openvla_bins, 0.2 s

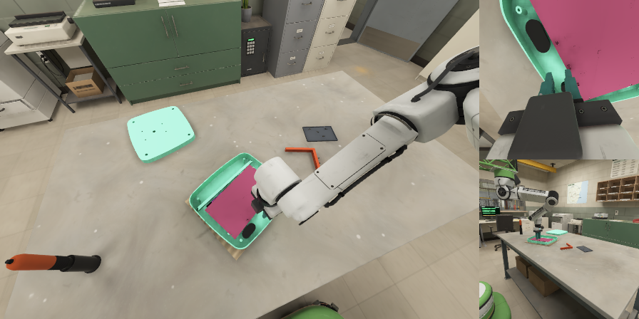R 79 167 540, 0 56 83, -53 -70 48, 24. Base. Head -20 56. Camera 1367, 0 -56 -83

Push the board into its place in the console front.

130 130 126 129 109 99 65 128 128 128 128 128
